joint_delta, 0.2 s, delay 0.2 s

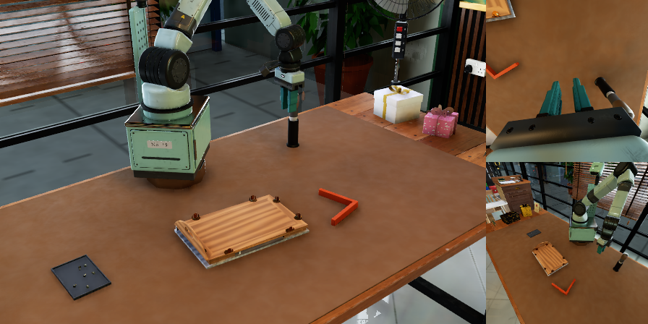R joints -67 40 -62 124 -129 -47 111, 365 95 222, -1 0 -100, -66 75 1, 25. Camera 485 -1601 875, -14 88 -45, 99 15 -2

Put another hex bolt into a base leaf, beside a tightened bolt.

R661496536530514544292487
